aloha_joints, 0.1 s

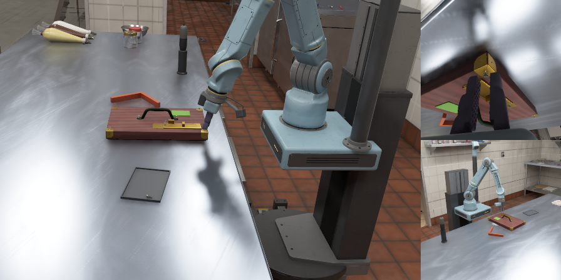R joints -42 26 -18 134 -13 13 52, 421 150 56, 22 -8 -97, 34 94 0, 14. Torso joints 431. Base. Camera 579 1364 586, -13 -89 -43, -99 11 7
[-0.739, 0.462, -0.315, 2.338, -0.227, 0.234, 0.916, 0.20, 0.431, 0.000, 0.000, 0.000]

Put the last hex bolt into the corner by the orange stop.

[-0.740, 0.456, -0.316, 2.338, -0.229, 0.241, 0.913, 0.20, 0.431, 0.000, 0.000, 0.000]
